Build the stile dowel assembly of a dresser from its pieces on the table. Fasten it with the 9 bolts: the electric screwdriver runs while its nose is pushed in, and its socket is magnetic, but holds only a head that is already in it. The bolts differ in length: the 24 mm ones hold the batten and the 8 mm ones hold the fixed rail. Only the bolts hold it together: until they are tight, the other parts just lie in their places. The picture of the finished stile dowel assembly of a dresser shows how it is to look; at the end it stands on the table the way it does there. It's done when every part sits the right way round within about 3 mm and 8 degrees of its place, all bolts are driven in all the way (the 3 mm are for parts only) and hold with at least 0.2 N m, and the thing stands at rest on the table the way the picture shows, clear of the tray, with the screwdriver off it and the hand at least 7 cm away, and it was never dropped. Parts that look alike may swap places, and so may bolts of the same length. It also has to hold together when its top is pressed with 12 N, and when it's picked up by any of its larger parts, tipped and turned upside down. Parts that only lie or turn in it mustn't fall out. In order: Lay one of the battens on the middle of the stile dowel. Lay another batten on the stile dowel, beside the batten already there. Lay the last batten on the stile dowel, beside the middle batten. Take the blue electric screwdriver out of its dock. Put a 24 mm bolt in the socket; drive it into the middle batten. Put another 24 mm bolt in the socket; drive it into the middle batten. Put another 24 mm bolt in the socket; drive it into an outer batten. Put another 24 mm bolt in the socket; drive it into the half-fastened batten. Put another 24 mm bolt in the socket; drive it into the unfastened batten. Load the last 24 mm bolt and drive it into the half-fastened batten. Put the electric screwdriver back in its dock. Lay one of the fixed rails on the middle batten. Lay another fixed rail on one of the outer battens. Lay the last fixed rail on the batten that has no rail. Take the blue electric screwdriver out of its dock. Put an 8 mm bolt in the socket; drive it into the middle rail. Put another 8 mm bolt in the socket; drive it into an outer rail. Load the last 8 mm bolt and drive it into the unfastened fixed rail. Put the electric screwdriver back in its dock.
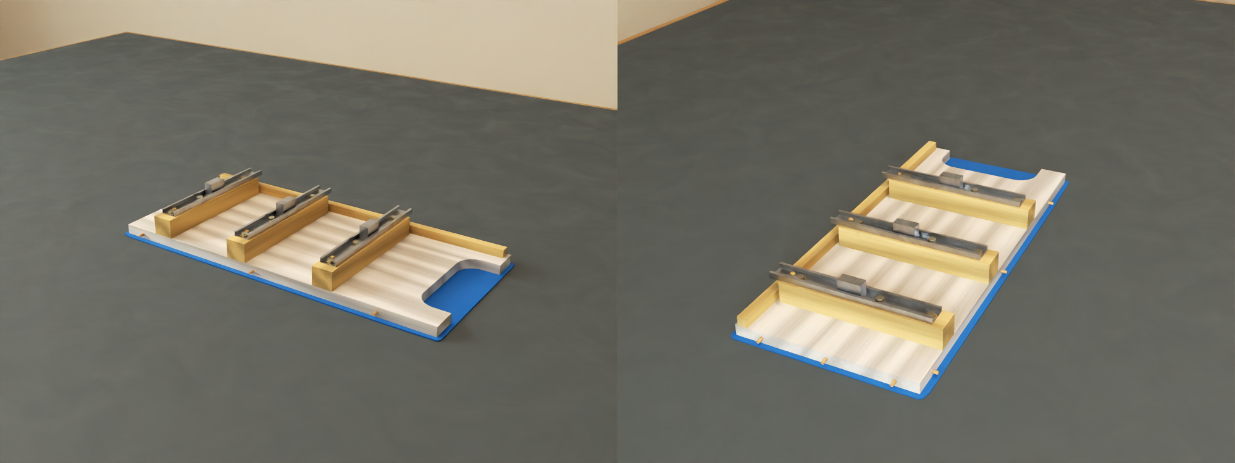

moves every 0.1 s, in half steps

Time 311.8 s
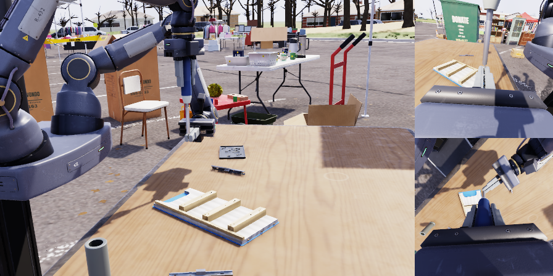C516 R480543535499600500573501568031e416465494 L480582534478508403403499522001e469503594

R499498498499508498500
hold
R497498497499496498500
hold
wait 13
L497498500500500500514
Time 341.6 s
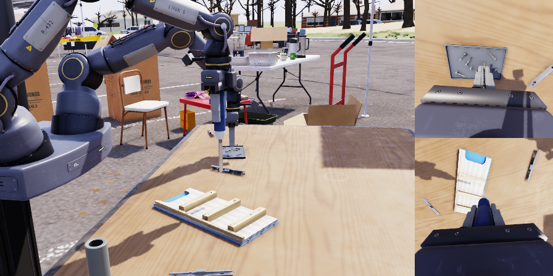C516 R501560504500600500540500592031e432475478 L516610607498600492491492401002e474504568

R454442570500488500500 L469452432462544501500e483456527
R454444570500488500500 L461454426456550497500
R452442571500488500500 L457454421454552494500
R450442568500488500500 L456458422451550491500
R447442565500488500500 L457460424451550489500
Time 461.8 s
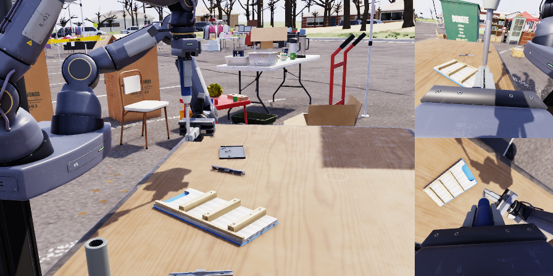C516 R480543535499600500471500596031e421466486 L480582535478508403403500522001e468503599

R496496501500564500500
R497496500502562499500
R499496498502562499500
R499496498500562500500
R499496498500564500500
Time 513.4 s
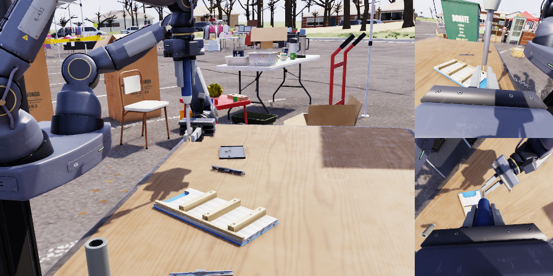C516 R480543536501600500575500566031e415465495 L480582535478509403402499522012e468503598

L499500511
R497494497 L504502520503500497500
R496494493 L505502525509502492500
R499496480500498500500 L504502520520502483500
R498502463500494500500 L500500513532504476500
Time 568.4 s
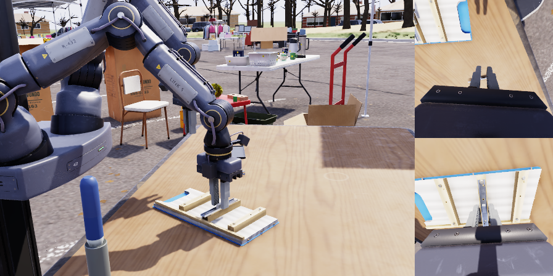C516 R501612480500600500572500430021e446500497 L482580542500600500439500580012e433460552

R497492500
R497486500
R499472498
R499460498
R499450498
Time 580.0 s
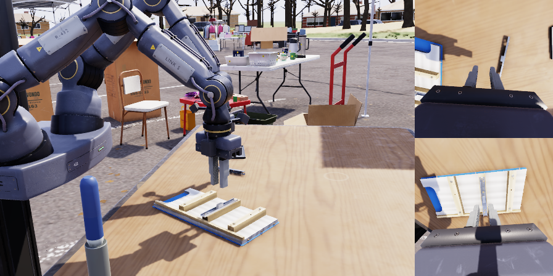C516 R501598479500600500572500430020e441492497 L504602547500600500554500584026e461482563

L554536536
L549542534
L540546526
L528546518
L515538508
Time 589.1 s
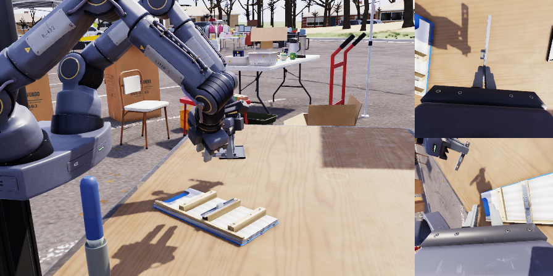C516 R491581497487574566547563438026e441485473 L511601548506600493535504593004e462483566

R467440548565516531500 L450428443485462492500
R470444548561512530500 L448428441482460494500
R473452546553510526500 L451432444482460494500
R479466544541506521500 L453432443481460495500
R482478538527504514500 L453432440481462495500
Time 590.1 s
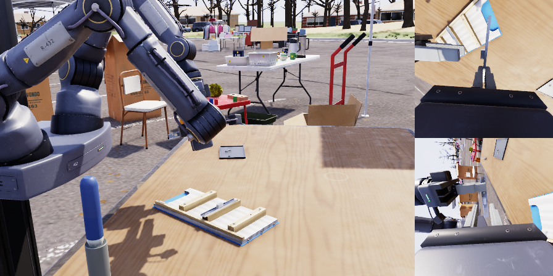C516 R484569512482529594522594475026e445491461 L492573524523594475483529594004e433459564

hold
L498500501498500501500
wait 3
L499498498
hold
hold
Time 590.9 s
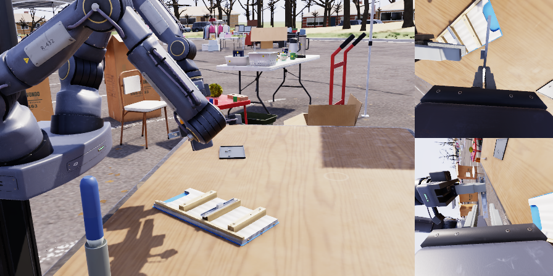C516 R484569512482530594522594475026e445491461 L492573524522594474482530594004e433459564

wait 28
R497500503
R497500505
R496504514503500500500e506508510
R495506522506500501500
R495510528
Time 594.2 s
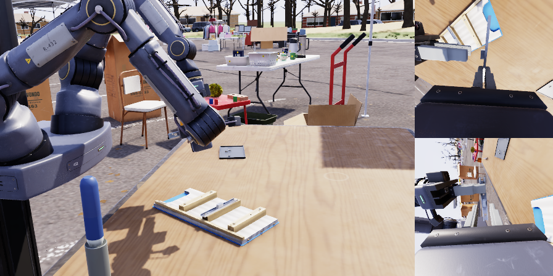C516 R484571515482527595522595477026e446492463 L492573524522594474482530594004e433459564

R495510528504500502500
R495508525
R494506521
R494502515
R496500508
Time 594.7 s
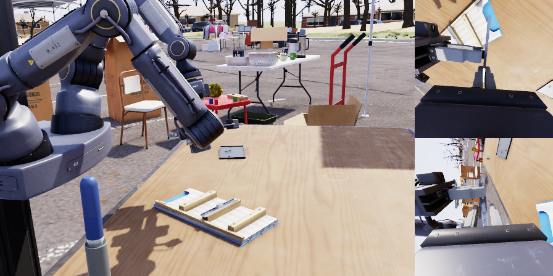C516 R483572521482526595521595478026e447494465 L492573524522594474482530594004e433459564

R498498504
R498498501500500500474
hold
hold
hold
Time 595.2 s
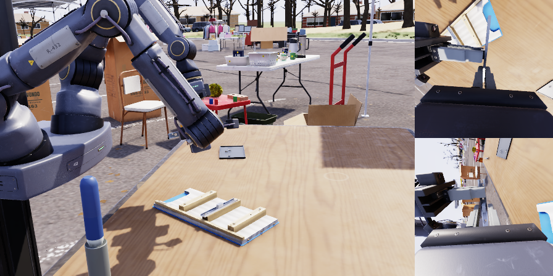C516 R483572521482526595521595478012e447494465 L492573524522594474482530594004e433459564

hold
hold
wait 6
L497498500502500499522
hold
hold
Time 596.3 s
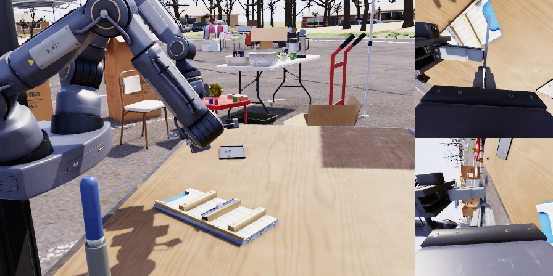C516 R483572521482526595521595478007e447494465 L492573524523594475482529594004e433459564

hold
hold
hold
hold
L498496501
L497490503
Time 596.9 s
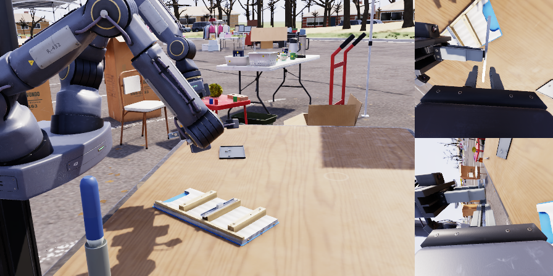C516 R483572521482526595521595478007e447494465 L492573524523594475482529594026e433459564

L494480505
L489468509
R501502494497500497500 L486466514501500502500
R505506488492498494500 L482476525505500506500
R518516472481498490500 L478502536513498513500
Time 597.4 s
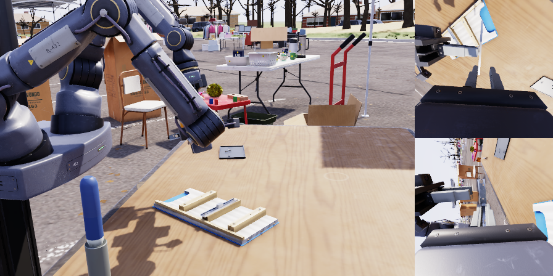C516 R484574519482530594524594475007e447494465 L489567528520595477481526595026e427456567

R530528454467496483500 L473528549521498519500e510506471
R540538435455492477500 L471550556525498524500
R548544421447490474500 L469560557526498525500
R553546414443488472500 L473552546522498520500
R552548412443486472500 L482534531517498514500
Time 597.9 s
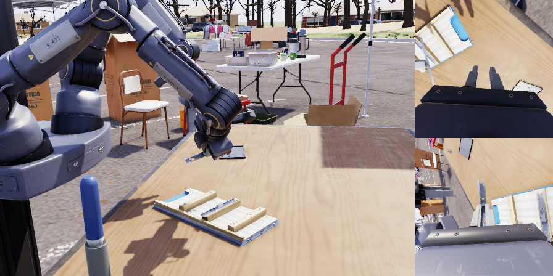C516 R496584500485569571545568443007e446492470 L482579541502600497477503597026e433459559

R549546412443484475500e506512545 L490516516
R548544411441484476500
R551542411442482478500 L497500500500500500500
R553538411442482481500
R552538415445482484500
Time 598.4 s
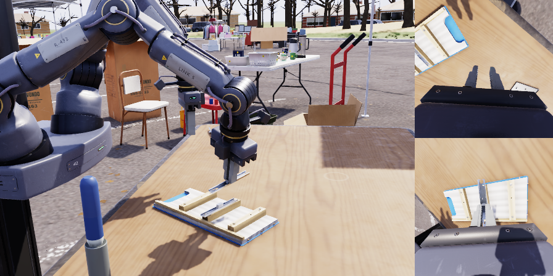C516 R508594480493595531563529428007e448497480 L482580542500600500476500597026e435460557

R547538422449484485500
R532540439460488489500
R521538459472490492500
R510530478485494494500
R502518490
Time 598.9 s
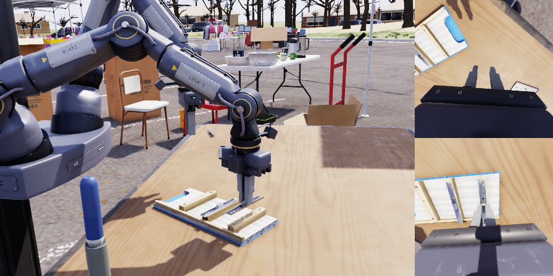C516 R516604466500600499572500431007e451506487 L482580542500600500476500597026e435460557

R497510497
hold
R497500500
hold
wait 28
R497502500
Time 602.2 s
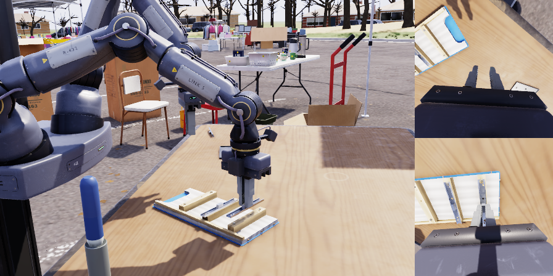C516 R516605465500600499572500431007e452507486 L482580542500600500476500597026e435460557

R497510500498500501500
R497518500
R497520500
R497518500
R496514498
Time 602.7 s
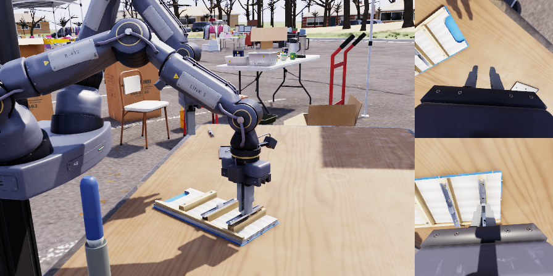C516 R516610465499600499572500431007e452510486 L482580542500600500476500597026e435460557

R496510498
R496508498
R494510499
R493512498
R493512498500498503500
R492512496500496503500
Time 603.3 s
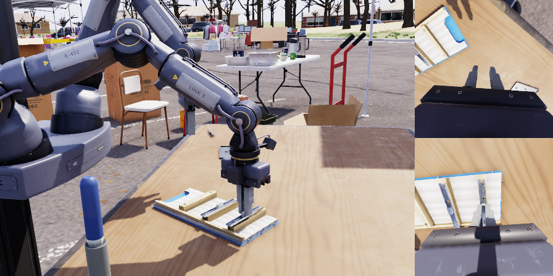C516 R516611465500600499572499431007e453510486 L482580542500600500476500597026e435460557

R492512496500494503500
hold
R493508498498504501500
R493508498498510501500
R493508498500510500500
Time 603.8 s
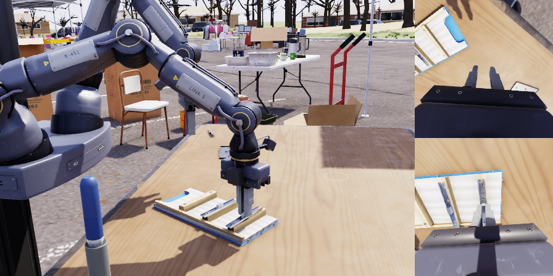C516 R516611465500600498572499430007e453510486 L482580542500600500476500597026e435460557

R494508499
R494506502501498502500
R497506503501492502500
R497506503501492502500
hold
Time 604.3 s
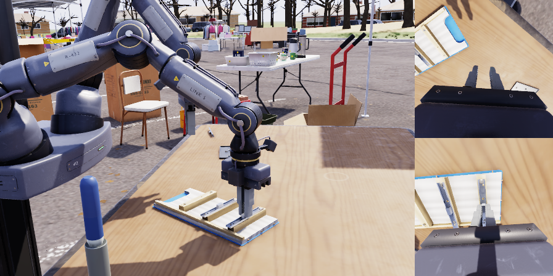C516 R516611465499600498573500431007e453511486 L482580542500600500476500597026e435460557

R497504503500500500500
R497504503500506500500
R497504503500508500500 L498498501
R493504501
R493506501501500502500
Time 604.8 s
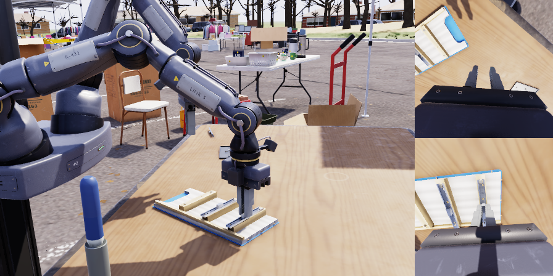C516 R516611465499600498571499429007e453511487 L482580542500600500476500597026e435460557

R493506501501494502500
hold
R494506502501498502500
R494506502501500502500
R495504504
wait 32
R496504501
hold
R494504499500496500500
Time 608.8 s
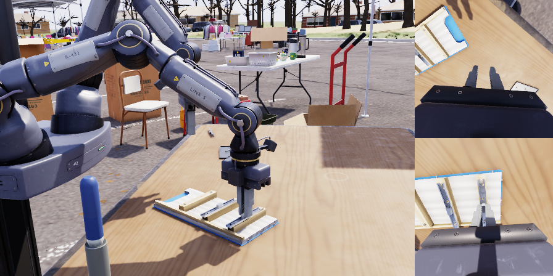C516 R516611465499600498572500430007e453511486 L482580542500600500476500597026e435460557

R494504499500494500500
hold
R493504501501498502500
R494504499501504502500
R494504499501508502500
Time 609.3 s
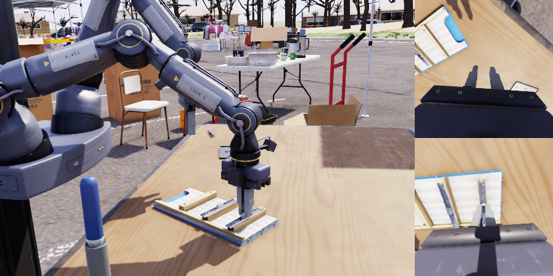C516 R516611465499600498572500431007e453511486 L482580542500600500476500597026e435460557

R496504501
hold
R497504503500496500500
R498504504500492500500
hold
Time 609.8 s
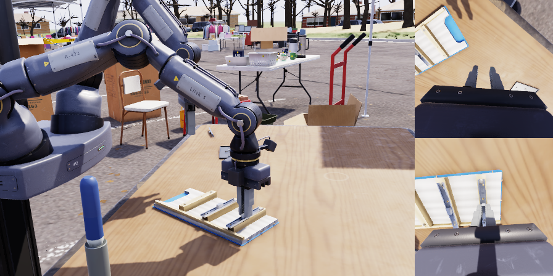C516 R516611465499600498572500431007e453511486 L482580542500600500476500597026e435460557

hold
R495504504500504500500
R495504504500508500500
R494504502501506502500e501510504
R493504501501502502500
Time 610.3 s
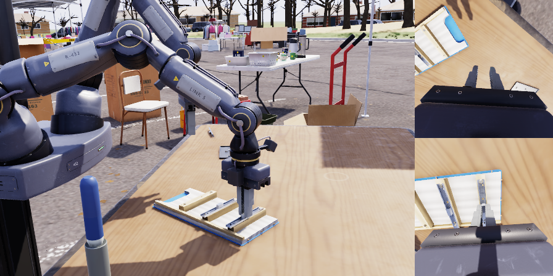C516 R516612465499600498571499429007e453511487 L482580542500600500476500597026e435460557

R492504499501496502500
R494504499501494502500
hold
R496504501500500500500
hold
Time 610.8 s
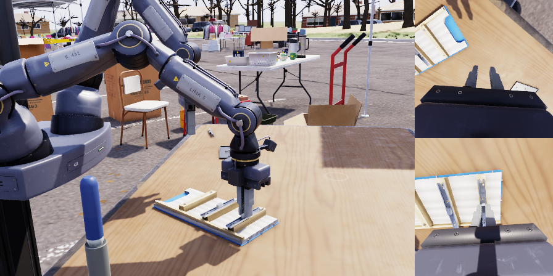C516 R516611465499600498572499431007e453511487 L482580542500600500476500597026e435460557

R497504503
R497504503501500502500
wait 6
R497502503
R498502501500500500515
R498500501500500500513
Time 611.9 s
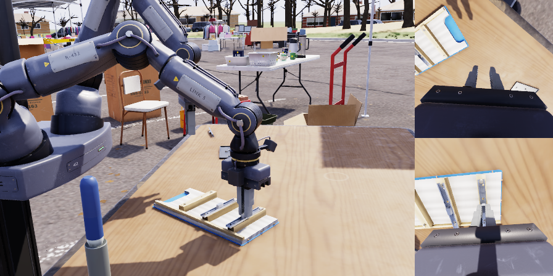C516 R516612465499600499572500430007e453511487 L482580542500600500476500597026e435460557

hold
R497500500
R497496500
R497490500
R499480498
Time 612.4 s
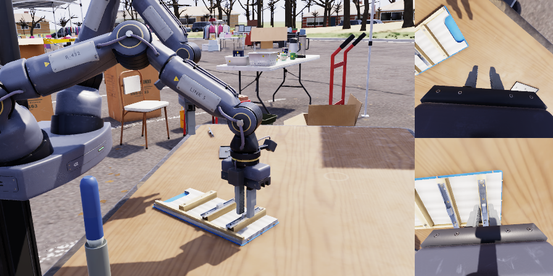C516 R516611465499600499572500430020e453511487 L482580542500600500476500597026e434460557

R497464497
R496452498
R496448501
R497450503
R498464501
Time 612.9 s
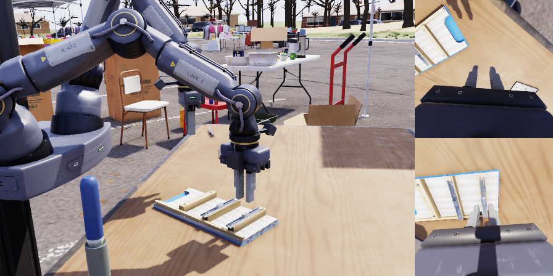C516 R516600465499600499572500430020e450504487 L482580542500600500476500597026e435460557

R497478500
R497490500
hold
hold
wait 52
B497500500
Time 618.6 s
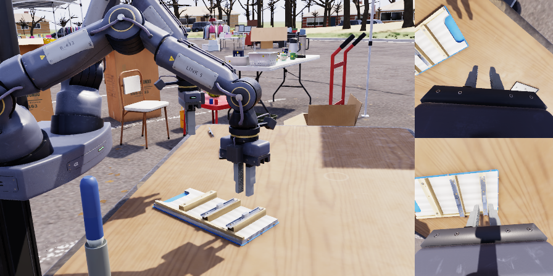C516 R515598465499600499572500430020e449502487 L482580542500600500476500597026e435460557

B488500500
B476500500
B472500500
B480500500
B492505500
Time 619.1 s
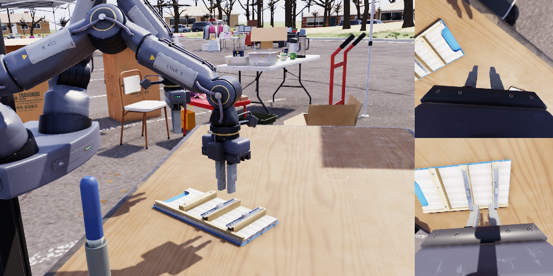C516 R505597468500600499572499430020e440502490 L471580544500600499476501597026e425460559

B500517500
B502533500
B501546500
B500554501
B500555501
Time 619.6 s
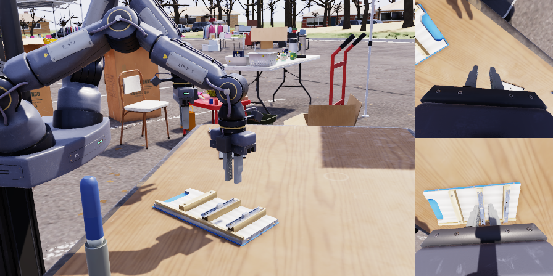C516 R510598485499600499572500430020e444502507 L476580562500600500476500597026e429460577

B500551500
B500541500
B500526500
hold
hold
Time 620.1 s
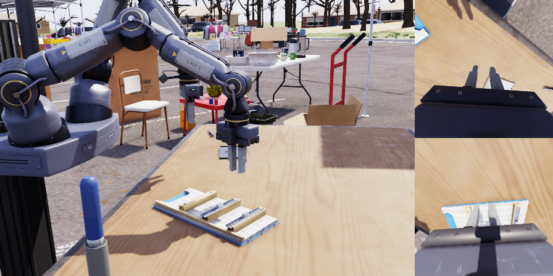C516 R514598502499600498572500430020e448502524 L480580579500600499476501597026e433460594

hold
hold
hold
R498498501
hold
hold
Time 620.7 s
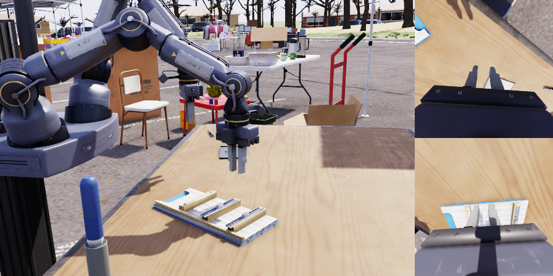C516 R514598502499600499572500430020e448502524 L480580578500600500476500597026e433460594

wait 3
L497500503
L498500510500496500500
L496504524500490500500
L496510548500480500500
L494514570500472500500
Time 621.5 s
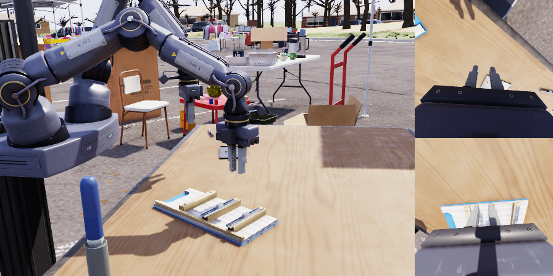C516 R514598502499600499572500430020e448502524 L480581583500600500469500595026e433460595

L494518593500464500500
L495518603500462500500
L498518606500460500500
L496516608500460500500
L496516605502460499500
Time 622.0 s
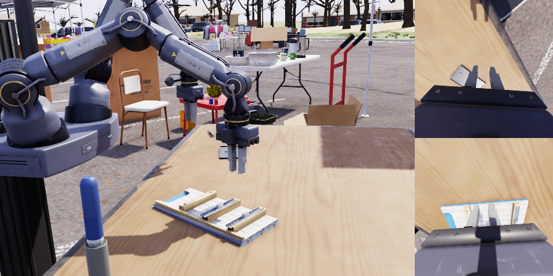C516 R514598502499600499572500430020e448502523 L479586609500600499439501580026e437462606

L498516606502460499500
L496518602500462500500
L496518605500460500500
L496518605502460499500
L496516605503460500500
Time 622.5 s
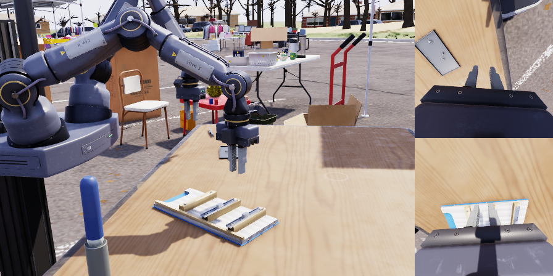C516 R514598502499600499572500430020e448502523 L479591636500600499415501553026e442466617

L495516603500460500500
L495518603500460500500
L496518602502460499500
L496518602502460499500
L495516600502462499500
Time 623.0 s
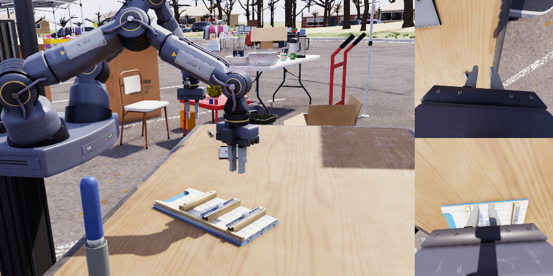C516 R514598502499600499572500430020e448502524 L478596660500600499403500523026e447474629

L493518604500462500500
L496514592500466500500
L500512575502470499500
L500506550502480499500
L499504530502488499500
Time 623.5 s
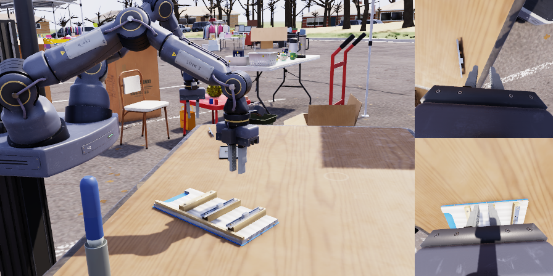C516 R514598502499600499572500430020e448502523 L478600685500600499400500492026e452483639

L499500514
L498498504500498500500
hold
hold
hold
hold
hold
hold
hold
L499498498
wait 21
L500498500
